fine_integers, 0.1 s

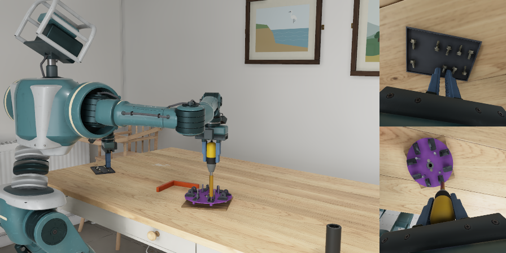R 437 -372 192, 0 0 -100, 41 -91 0, 36. L 554 406 25, -1 0 -100, 46 89 0, 12. Base. Camera -783 -1405 543, 72 68 -14, 68 -73 0
43654,-37215,19187,-30699,-6525,-83,3559,55415,40638,2528,-7364,-30474,3,1235,0,0,0

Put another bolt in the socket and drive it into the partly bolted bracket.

43655,-37216,19187,-30693,-6521,-73,0,55413,40638,1928,-7375,-30491,-2,1235,-4,-6,0
